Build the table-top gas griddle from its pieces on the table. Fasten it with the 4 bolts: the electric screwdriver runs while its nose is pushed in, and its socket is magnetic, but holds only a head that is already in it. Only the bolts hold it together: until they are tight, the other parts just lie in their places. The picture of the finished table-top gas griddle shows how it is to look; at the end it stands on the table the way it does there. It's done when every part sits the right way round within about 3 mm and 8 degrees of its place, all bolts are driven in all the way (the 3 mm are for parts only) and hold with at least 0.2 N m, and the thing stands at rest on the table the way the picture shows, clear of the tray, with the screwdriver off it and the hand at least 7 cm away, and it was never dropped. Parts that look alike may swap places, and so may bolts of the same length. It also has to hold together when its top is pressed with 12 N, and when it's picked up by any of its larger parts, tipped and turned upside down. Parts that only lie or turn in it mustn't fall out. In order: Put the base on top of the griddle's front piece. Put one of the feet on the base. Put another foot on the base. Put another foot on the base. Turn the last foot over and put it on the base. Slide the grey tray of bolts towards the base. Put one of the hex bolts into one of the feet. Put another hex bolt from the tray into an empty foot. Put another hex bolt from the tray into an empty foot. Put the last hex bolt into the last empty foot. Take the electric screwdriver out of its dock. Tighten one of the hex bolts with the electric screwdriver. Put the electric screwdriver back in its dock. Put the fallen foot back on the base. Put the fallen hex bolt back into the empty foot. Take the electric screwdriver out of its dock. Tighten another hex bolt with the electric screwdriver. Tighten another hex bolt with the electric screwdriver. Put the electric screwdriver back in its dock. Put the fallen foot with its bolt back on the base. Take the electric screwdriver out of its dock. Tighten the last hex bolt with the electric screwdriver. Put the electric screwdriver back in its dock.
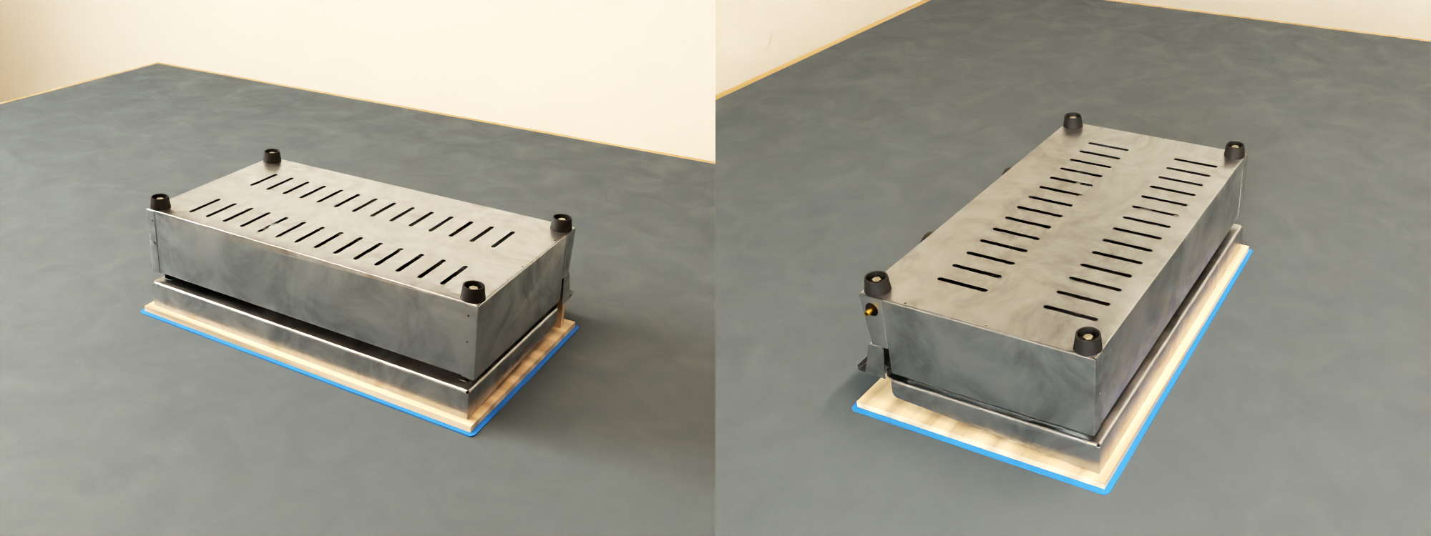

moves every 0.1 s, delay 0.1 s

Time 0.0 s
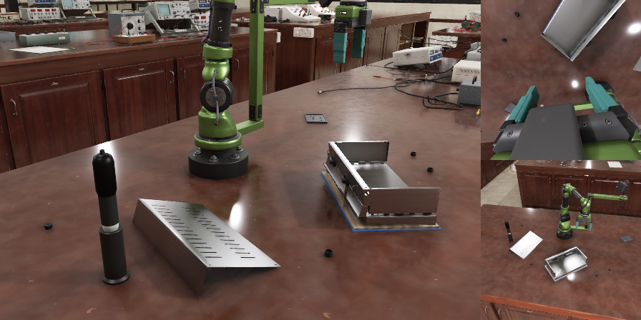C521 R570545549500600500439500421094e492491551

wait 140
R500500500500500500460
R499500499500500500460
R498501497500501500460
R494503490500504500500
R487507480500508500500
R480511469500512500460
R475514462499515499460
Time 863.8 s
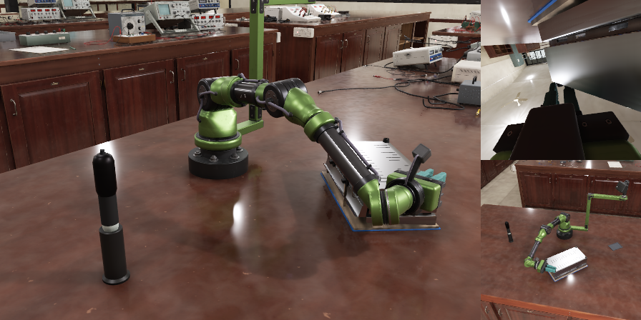C521 R603594470569505572428500569015e524556486

R500501499
hold
hold
hold
R500501500
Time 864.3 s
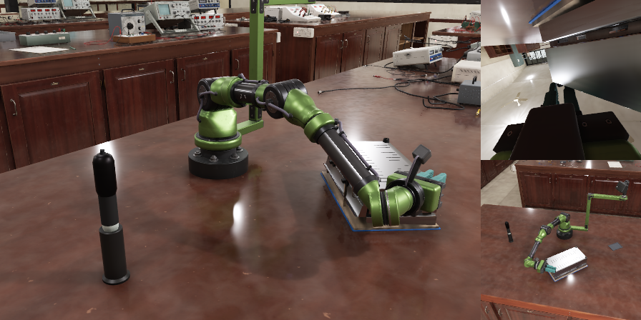C521 R603594470569505572428500569015e524556486

hold
hold
hold
hold
hold
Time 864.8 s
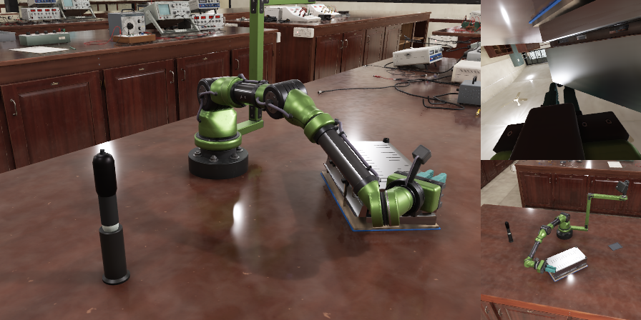C521 R603594470569505572428501569015e524557486

R500501500500500501511
hold
hold
hold
hold
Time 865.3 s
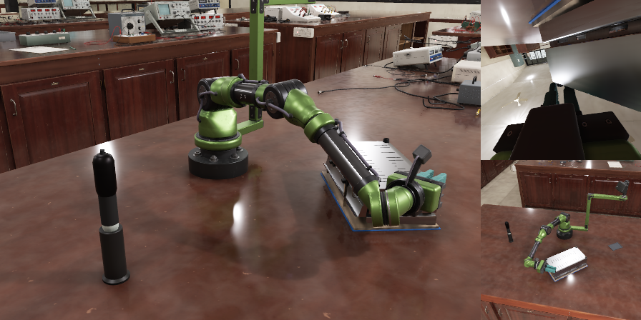C521 R603595470569505572428500569026e524557486

hold
hold
hold
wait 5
R500499500
R499497499500500500508
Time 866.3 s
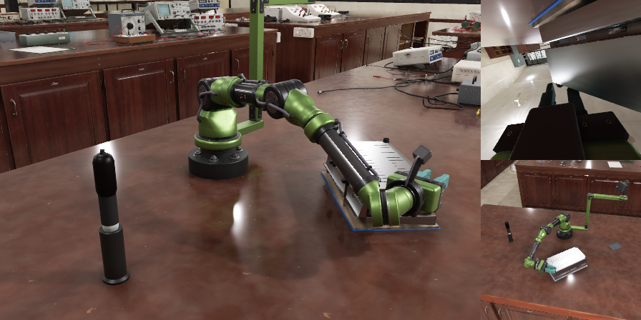C521 R603594470569505572428500569026e524556486

R496493497
R493489493
R490487489
R487487487
R490491490
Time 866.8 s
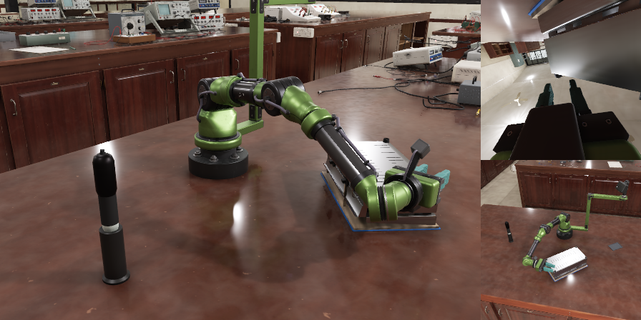C521 R600590466569505572428500569034e522555485

R495496494
hold
hold
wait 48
R499500500500500500532
R498499500
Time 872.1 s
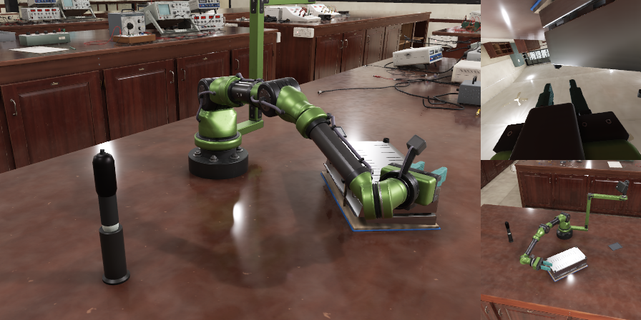C521 R598588464569505572428500569034e521555484

R494499499498499501500
R484498498495498504500
R472497497492497508500
R462494495489495510500
R456493494487494511500
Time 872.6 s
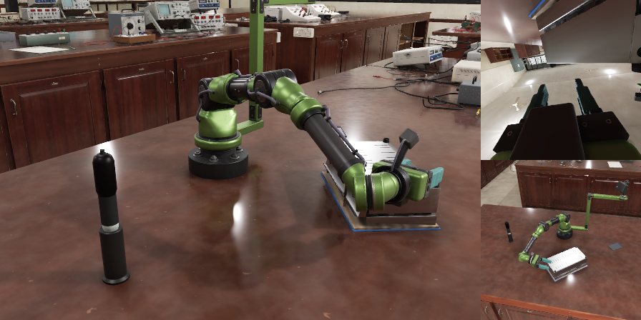C521 R589587463566517573426500567066e517546484

R454493493486494512500
R453493493486494512500
R453493493485494512500
R453492492485494512500
R453492492485494511500
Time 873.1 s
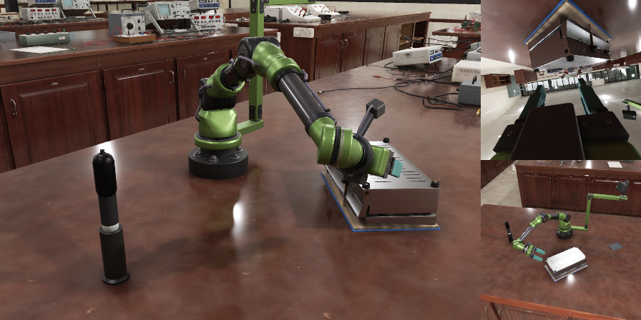C521 R565583459552549570419501559066e508529488

R452492491485494511500
R453492491484493510500
R453492490484493510500
R452492490484494510500
R452491491484494510500
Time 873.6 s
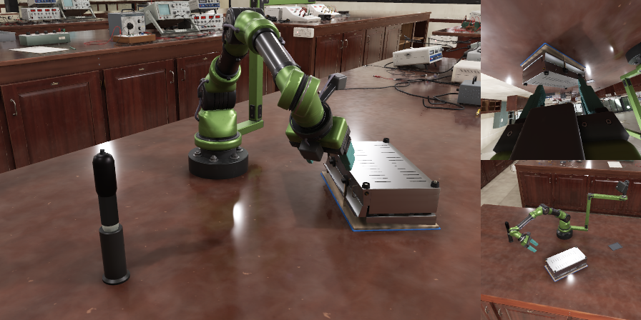C521 R539579454533575557413501550066e501517496

R453491491484494509500
R454492490484494508500
R454492489483494508500
R453491489483495508500
R453490489483495508500
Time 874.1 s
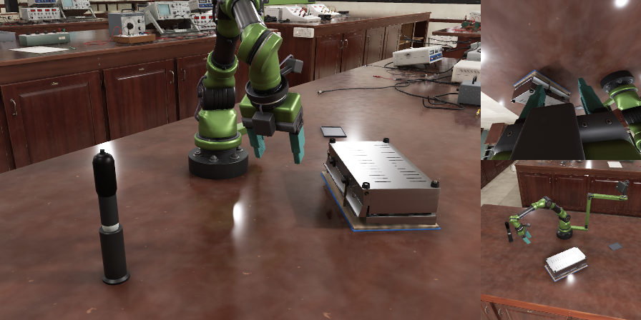C521 R514574448516593533408501540066e495506507

R453489490483494508500
R453489490483494507500
R453489489483495506500
R454488488483495506500
R455487488482494506500
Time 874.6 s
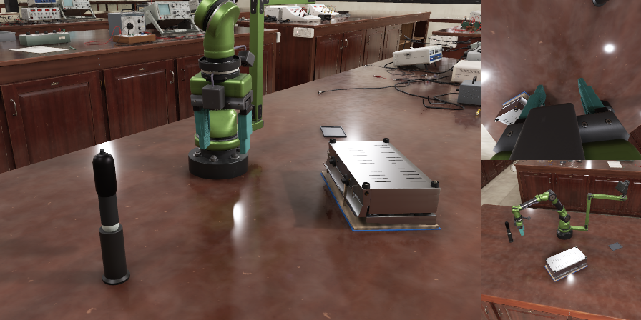C521 R489568442502600503405501531066e489498519

R455487488482494506500
R454488489482495505500
R455488489482495505500
R455488488482495504500
R457488488483495504500
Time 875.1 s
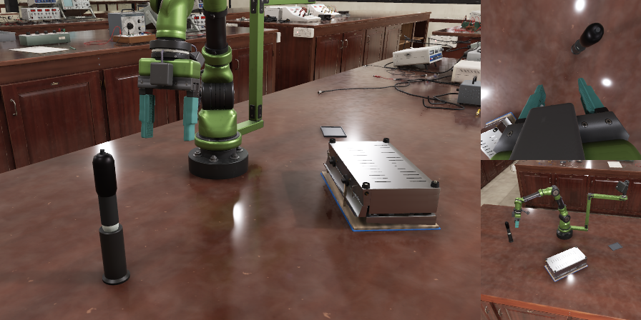C521 R465562436494595470402500521066e484494529

R459490488484495504500
R468496488487496503500e497500501
R477502489490497501500
R489506492
R495506496498500501500
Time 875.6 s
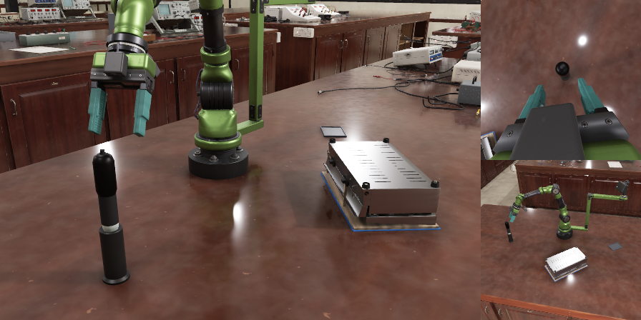C521 R448560430493585448401500513066e481494529

hold
R500501499500500500500
hold
hold
hold
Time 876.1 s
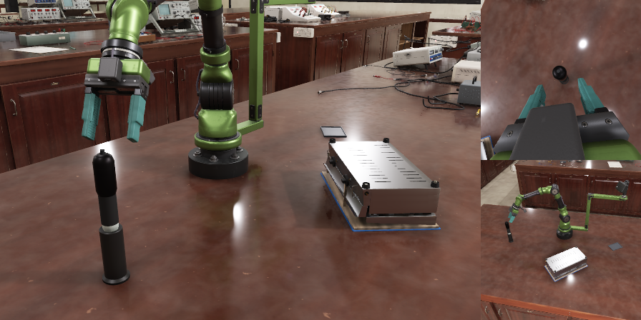C521 R447561429493585447401500513066e481494529

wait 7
R500501500
R500505497
R499512493
R498519488
R498524485e503508478
R498525484
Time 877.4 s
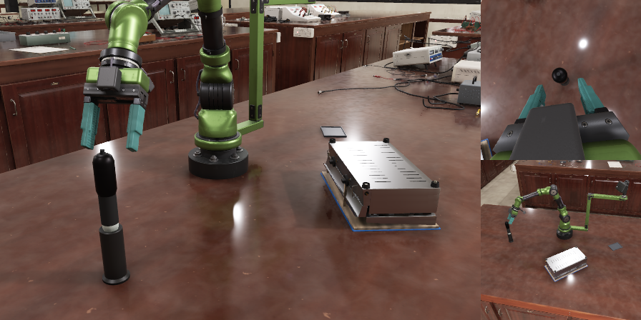C521 R447567425493585448401500513066e481496522

R499525484
R498523485
R498520487
R498515491
R500509495
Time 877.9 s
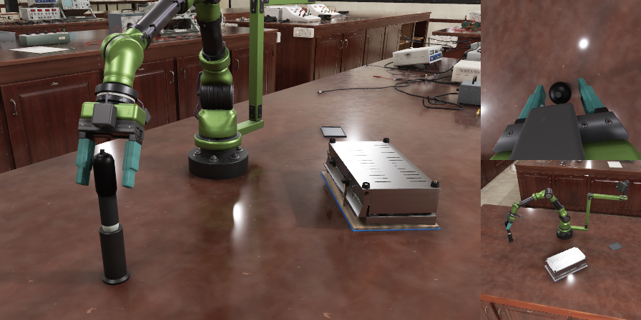C521 R446579418493585448401500513066e481501513

R500504497
hold
R500501500
R500501500
R500501500
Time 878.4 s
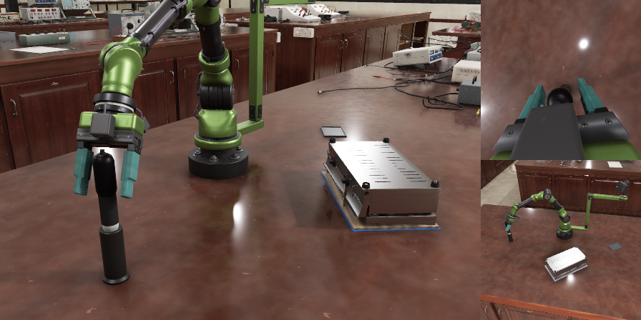C521 R446581417493585447401500513066e480502512

hold
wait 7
R500500500500500500460
R500500500500500500460
R500500500500500500460
R500500500500500500460
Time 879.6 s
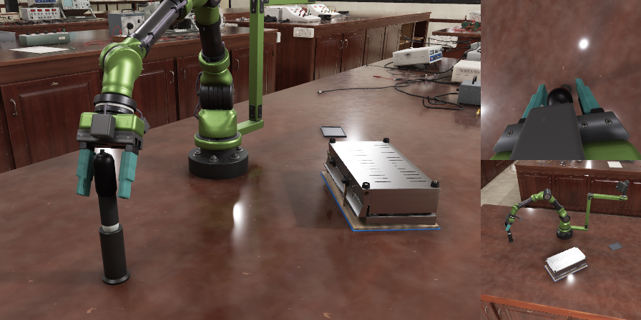C521 R446581417493585447401500513044e480502512

R500500500500500500460
R500500500500500500490
R500500500500500500490
R500500500500500500490
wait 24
R500498500
R500492500
R500484500
R500473500
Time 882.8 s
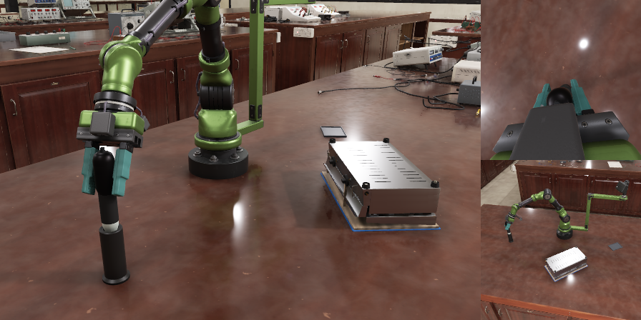C521 R446578417493585448401500513039e481501512

R500466500
R500459500
R501455502
R509460507500498500500
R519472513500495500500
